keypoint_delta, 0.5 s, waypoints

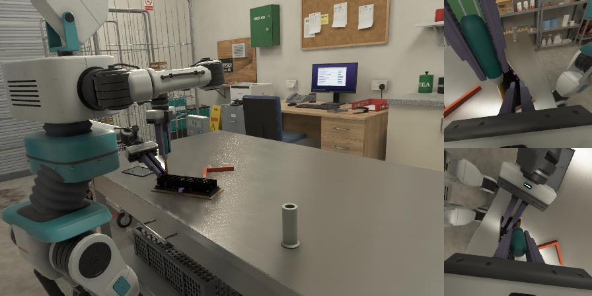R -243 327 1297, 0 100 0, 44 0 90, 31. L -263 404 1262, 61 46 -64, -73 0 -69, 12. Base. Camera 472, -1 25 97, 100 6 0

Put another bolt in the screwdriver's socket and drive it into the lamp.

R501504500512500527485501472 L500503500499502501499502501 B500500500
